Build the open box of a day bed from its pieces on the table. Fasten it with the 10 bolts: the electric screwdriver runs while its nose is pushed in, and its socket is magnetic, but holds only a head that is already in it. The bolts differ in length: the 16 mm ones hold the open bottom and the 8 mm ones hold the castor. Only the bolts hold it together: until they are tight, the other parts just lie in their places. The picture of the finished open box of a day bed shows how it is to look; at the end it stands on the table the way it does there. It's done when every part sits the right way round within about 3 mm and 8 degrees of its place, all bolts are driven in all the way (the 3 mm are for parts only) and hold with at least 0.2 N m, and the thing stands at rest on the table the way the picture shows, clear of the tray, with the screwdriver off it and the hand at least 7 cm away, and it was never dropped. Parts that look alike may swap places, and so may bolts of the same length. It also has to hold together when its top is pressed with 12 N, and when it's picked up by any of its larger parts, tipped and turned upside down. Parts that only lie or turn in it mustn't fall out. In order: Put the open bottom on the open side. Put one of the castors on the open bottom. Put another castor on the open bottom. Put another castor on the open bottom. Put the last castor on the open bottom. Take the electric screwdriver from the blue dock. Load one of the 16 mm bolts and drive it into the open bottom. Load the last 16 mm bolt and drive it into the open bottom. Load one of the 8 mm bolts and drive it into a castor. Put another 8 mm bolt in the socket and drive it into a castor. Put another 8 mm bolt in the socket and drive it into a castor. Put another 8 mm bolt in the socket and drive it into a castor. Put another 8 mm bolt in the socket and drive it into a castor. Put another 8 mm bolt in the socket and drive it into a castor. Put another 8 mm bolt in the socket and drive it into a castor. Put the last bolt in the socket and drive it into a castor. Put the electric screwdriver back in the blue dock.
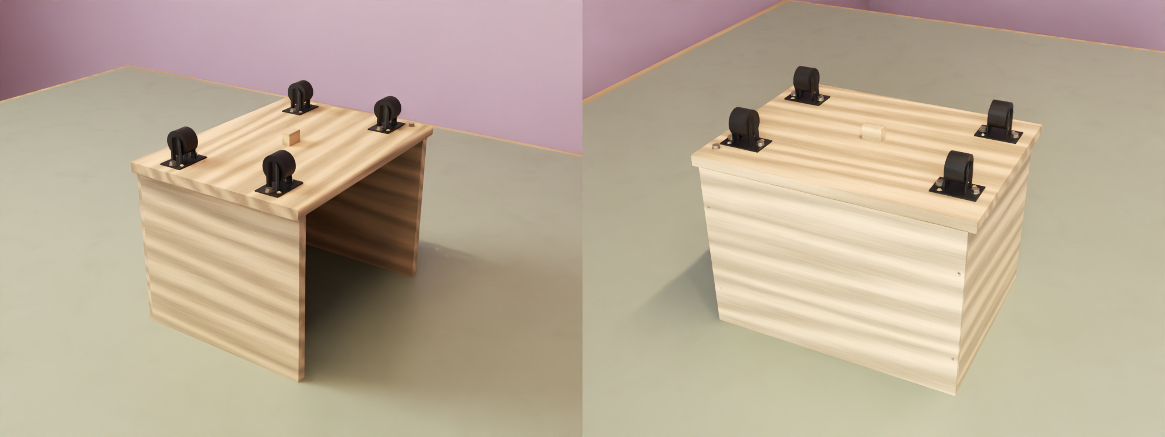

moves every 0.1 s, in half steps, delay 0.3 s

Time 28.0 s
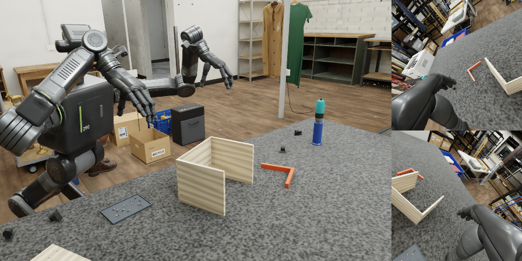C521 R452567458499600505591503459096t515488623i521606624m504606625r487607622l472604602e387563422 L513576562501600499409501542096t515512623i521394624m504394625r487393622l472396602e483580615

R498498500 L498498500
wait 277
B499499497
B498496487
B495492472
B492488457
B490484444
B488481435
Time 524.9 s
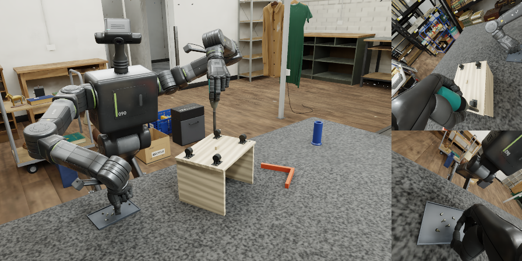C521 R433646454499600497474503597000t518539606i519552608m506544567r490542559l479540554e375588469 L516577525498600498492502600029t514479624i524436626m507435625r490457556l478458551e538545614

R547426535518504434500 L417464422502552498500e473478398
R549428534518504432500 L412470421500554500500i497514495
R553428535518504432500 L412470421500554500500
R555432535518504432500 L412468421500556500500e450492386
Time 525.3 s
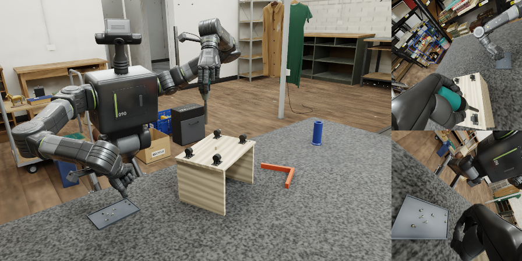C521 R441632459531595505477502597000t518539606i519552608m506544567r490542559l479540554e368586468 L507568514499600499516501599029t514479624i524436626m507435625r490457556l478458551e535540604

R557432534518504432500 L412466421500556500500t503472492
R555432533516506433500 L413464423500554500500
R550434532514506435500 L415468425500552500500
R548432532513504440500 L420468426498552500500
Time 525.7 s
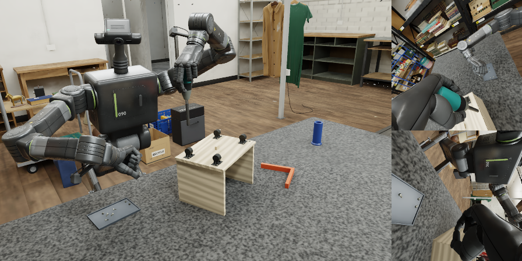C521 R453617465568572514480501598000t518539606i519552608m506544567r490542559l479540554e359590470 L492562497499600500550500587029t514479624i524436626m507435625r490457556l478458551e527537583

R541436528509502451500 L427476432498548500500
R529448520507502466500 L438488442498542500500
R517464513504502481500 L451506458500532500500
R508480506 L473526480500518500500
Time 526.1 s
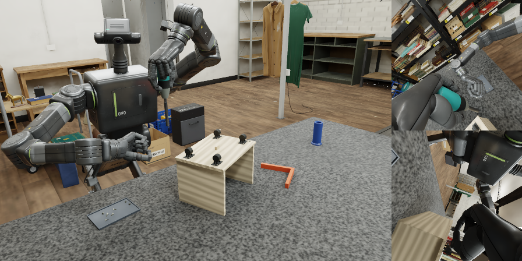C521 R462603471591537516483499599000t518539606i519552608m506544567r490542559l479540554e356596472 L477557480498600501577501564029t514479624i524436626m507435625r490457556l478458551e510537560

L491536496e507516494
L505532505
L506520507498500500500
L501510504
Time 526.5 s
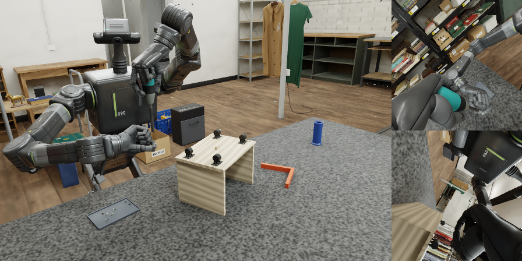C521 R465597472595525516484499599000t518539606i519552608m506544567r490542559l479540554e357599472 L468560470498600502588501548029t514479624i524436626m507435625r490457556l478458551e491539547

hold
Lt502473492
hold
hold
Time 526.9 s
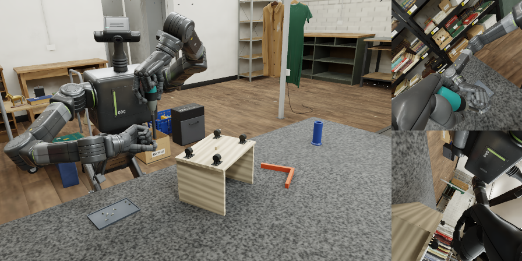C521 R466597472595526516484499599000t518539606i519552608m506544567r490542559l479540554e357598473 L469564471498600501588501548029t514479624i524436626m507435625r490457556l478458551e497541548

hold
R501498504
hold
hold
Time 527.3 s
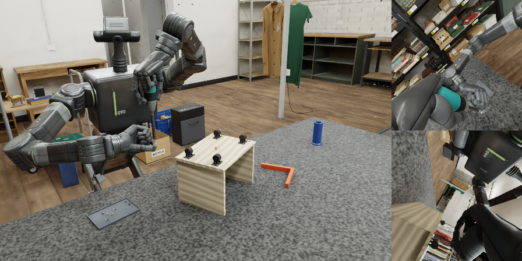C521 R465597472595526516484499599000t518539606i519552608m506544567r490542559l479540554e357598473 L469564470498600501588501548029t514479624i524436626m507435625r490457556l478458551e496541548

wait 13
Rt499503498 L499502506
L499508506
L499512506e509500504
L501510504
L499504506
hold
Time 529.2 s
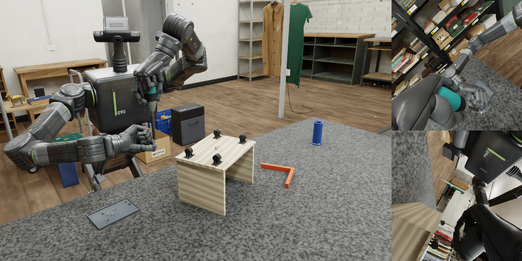C521 R465597472595525516484499599000t517540606i519552608m506544567r490542559l479540554e357598473 L469565471498600501588501548029t514479624i524436626m507435625r490457556l478458551e497541548

hold
hold
hold
L501496504
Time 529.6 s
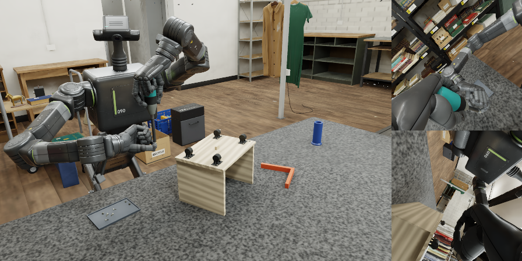C521 R465597472595525516484499599000t517540606i519552608m506544567r490542559l479540554e357598473 L469567471498600501588501548029t514479624i524436626m507435625r490457556l478458551e499541549

L501496504
hold
hold
Lt501472492
Rt501502499
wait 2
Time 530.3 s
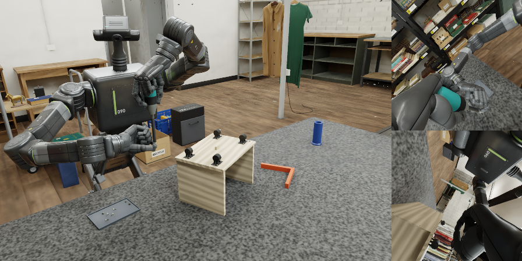C521 R466597472595526516484499599000t517540606i519552608m506544567r490542559l479540554e357598473 L469567471498600501588501548029t514479624i524436626m507435625r490457556l478458551e499541549

Rt501506497i502493496 L501496506
Rt501511494i502489493 L502498510
Rt502514491i502487491m500500498r500500499l500501499 L505500513
Rr500501498l500501498 L505500515
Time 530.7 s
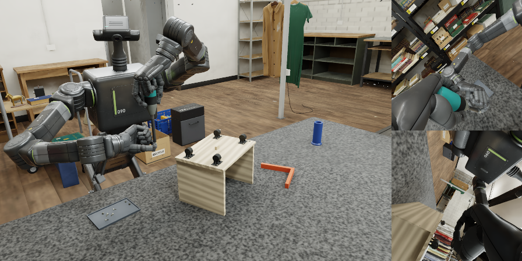C521 R466597472595526516484499599000t517539606i519552608m506544567r490542559l479540554e357598473 L469567471498600501588501548029t514479624i524436626m507435625r490457556l478458551e499541549

Rm500500497 L505500511
R501496504m500501498r500501498 L502500508
Ri503487490l500500499 L501500504t502472492
L500500502
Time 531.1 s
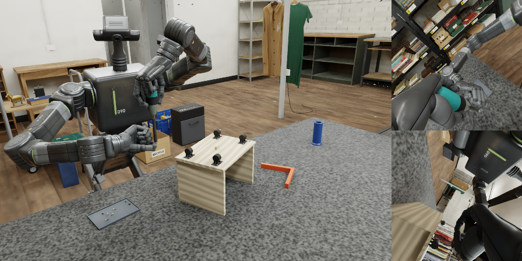C521 R466597472595526516484499599000t516540606i519552608m506544565r490542558l478541552e357598473 L470568472498600501588501548029t514479624i524436626m507435625r490457556l478458551e501542550

L500500502
L500500502
L500502502
L498502502
